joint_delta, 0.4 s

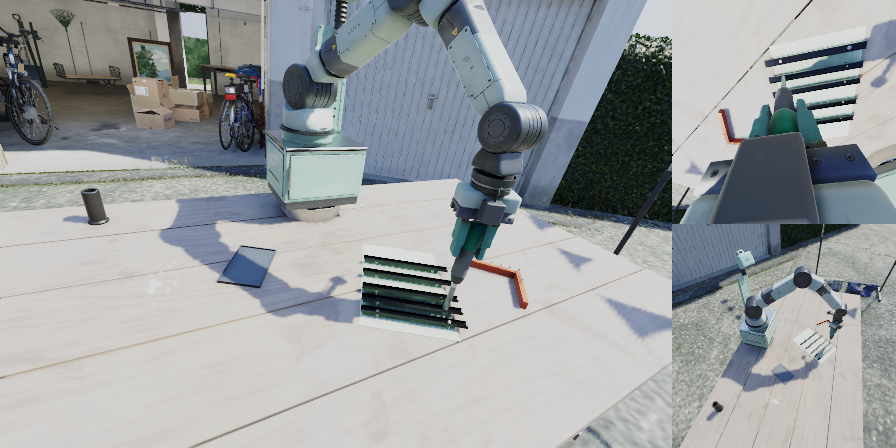R joints -19 50 -11 85 13 47 35, 548 88 167, 0 1 -100, -53 -85 -1, 34. Camera 861 -373 451, -77 43 -47, 43 90 11

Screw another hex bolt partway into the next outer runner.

R475523481456483543532466
